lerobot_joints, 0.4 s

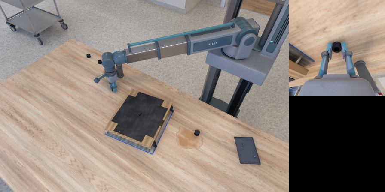R joints 45 83 145 151 0 -83 155, 584 -526 20, -1 1 -100, -34 -94 0, 26. Torso joints 605. Base. Camera 1217 200 1032, -52 -40 -76, -59 81 -2
{"j1.pos": 44.6, "j2.pos": 83.4, "j3.pos": 145.0, "j4.pos": 151.1, "j5.pos": 0.1, "j6.pos": -83.5, "j7.pos": 155.1, "grip.pos": 27, "t1.pos": 605.0, "forward.pos": 0.0, "left.pos": 0.0, "turn_left.pos": 0.0}

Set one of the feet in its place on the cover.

{"j1.pos": 43.3, "j2.pos": 85.7, "j3.pos": 134.5, "j4.pos": 140.6, "j5.pos": 0.1, "j6.pos": -85.8, "j7.pos": 154.3, "grip.pos": 0, "t1.pos": 605.0, "forward.pos": 0.0, "left.pos": -0.1, "turn_left.pos": 0.0}
